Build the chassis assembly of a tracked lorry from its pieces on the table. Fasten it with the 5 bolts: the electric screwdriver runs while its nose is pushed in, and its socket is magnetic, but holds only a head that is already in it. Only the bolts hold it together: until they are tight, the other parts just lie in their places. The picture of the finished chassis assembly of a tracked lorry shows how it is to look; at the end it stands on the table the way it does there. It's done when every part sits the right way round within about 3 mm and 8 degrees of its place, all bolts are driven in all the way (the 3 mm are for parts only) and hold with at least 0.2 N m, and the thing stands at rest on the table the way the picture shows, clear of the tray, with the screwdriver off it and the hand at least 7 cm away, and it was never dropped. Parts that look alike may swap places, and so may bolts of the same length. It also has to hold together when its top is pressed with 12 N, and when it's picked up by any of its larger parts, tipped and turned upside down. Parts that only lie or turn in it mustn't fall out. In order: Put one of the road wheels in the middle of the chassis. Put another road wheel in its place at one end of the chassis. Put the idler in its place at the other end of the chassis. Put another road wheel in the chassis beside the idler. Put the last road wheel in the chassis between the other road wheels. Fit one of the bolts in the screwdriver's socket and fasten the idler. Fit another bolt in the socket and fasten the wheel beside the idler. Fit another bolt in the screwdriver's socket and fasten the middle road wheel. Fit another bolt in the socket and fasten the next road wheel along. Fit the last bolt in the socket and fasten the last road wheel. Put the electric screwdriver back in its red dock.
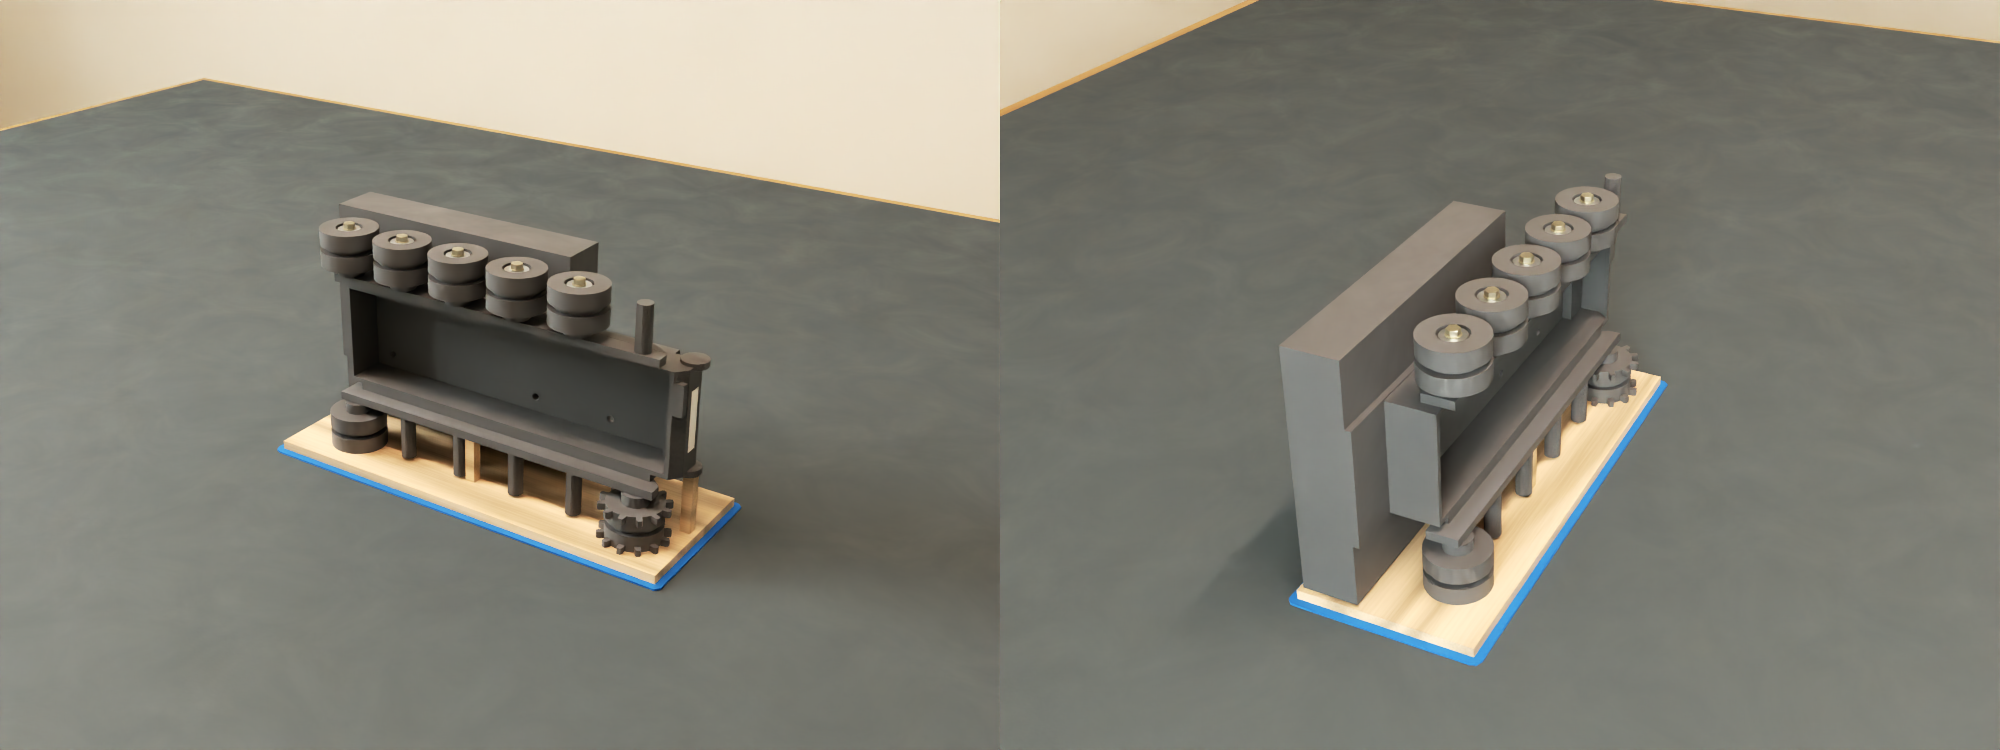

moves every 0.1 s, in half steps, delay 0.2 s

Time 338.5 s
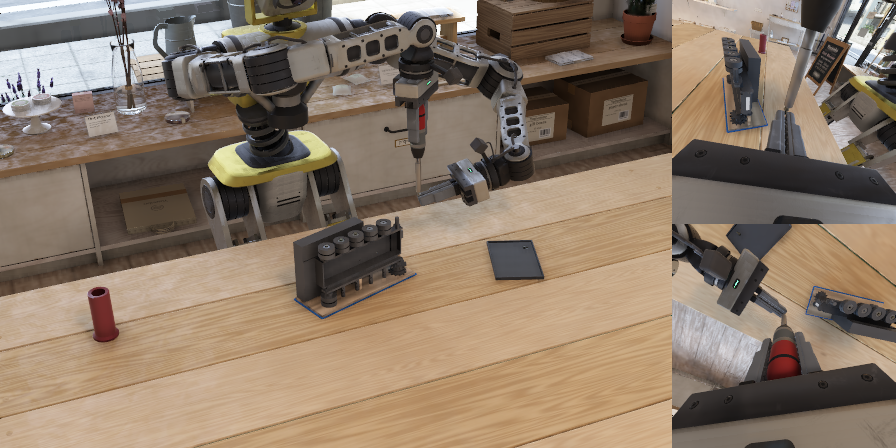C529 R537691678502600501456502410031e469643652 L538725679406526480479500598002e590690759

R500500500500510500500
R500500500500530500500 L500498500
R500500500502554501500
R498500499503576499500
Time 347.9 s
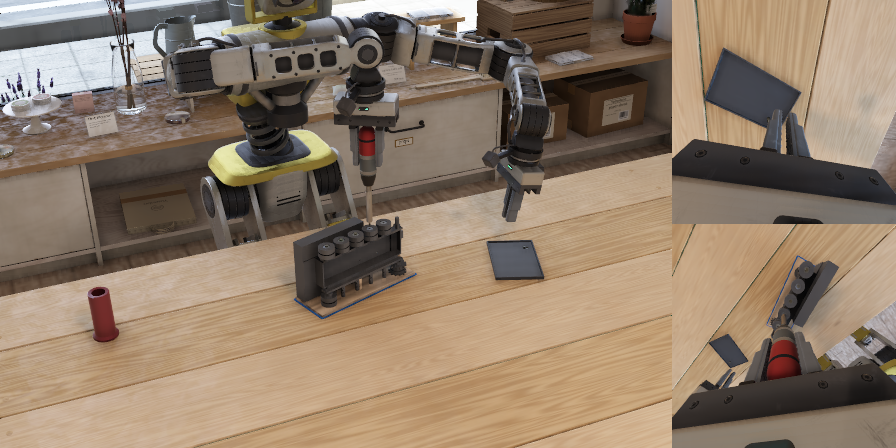C529 R511687642500600500402500521031e439638637 L588738674495600502472497596008e593676744

R502502501 L524542496506500466500
L510530499502500482500
L502516501502500494500
hold
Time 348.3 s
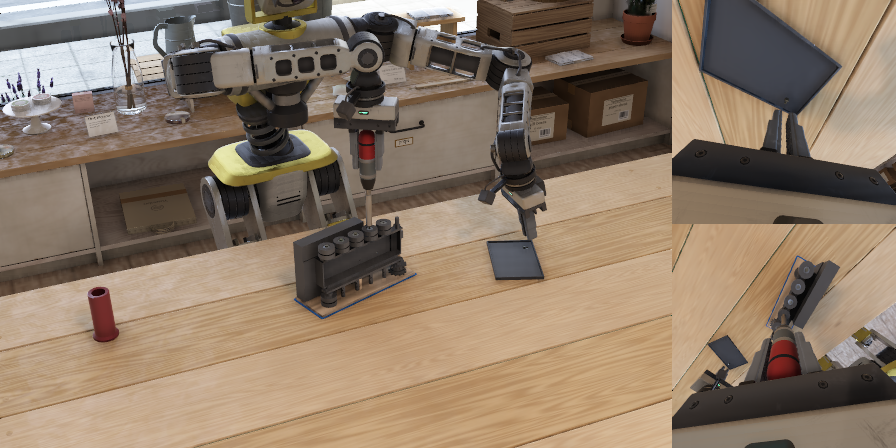C529 R511688642500600500402500521031e439638637 L596747673527596509471499596008e591679738

hold
hold
hold
hold
hold
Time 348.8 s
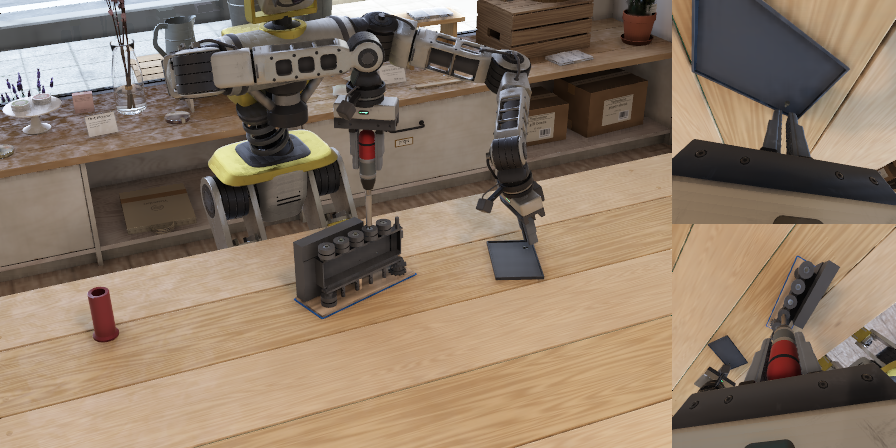C529 R511688642500600499402500521031e439638637 L596748673528596509471499596008e591679738

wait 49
R502500501
hold
hold
R502498501
hold
R502498501
R500500500
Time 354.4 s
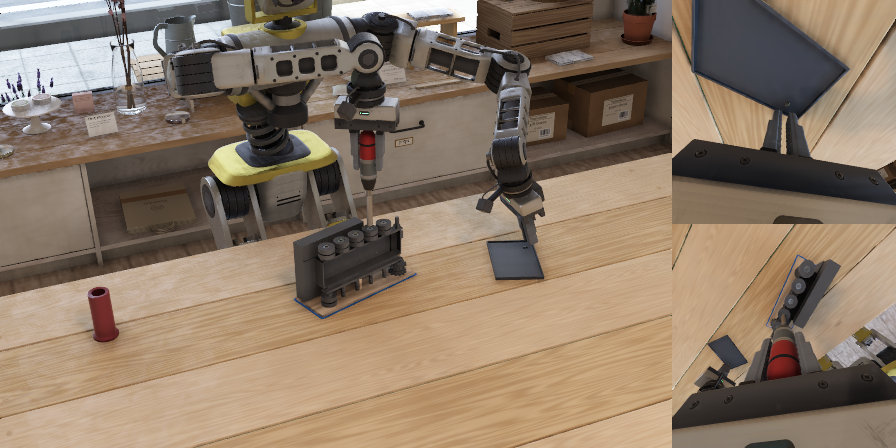C529 R512689642500600500402500521031e440638637 L596748673528596509471499596008e591679738

hold
hold
hold
hold
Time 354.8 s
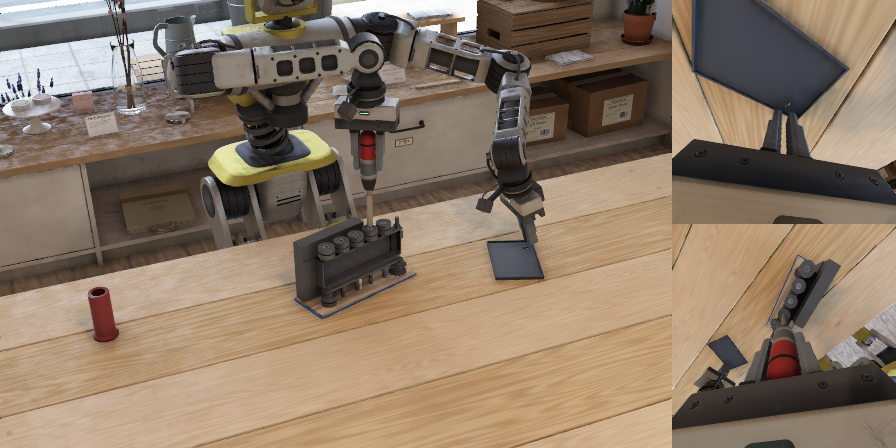C529 R512689642500600500402500521031e440638637 L596748673528596509471499596008e591679738

hold
Re499514497
hold
hold
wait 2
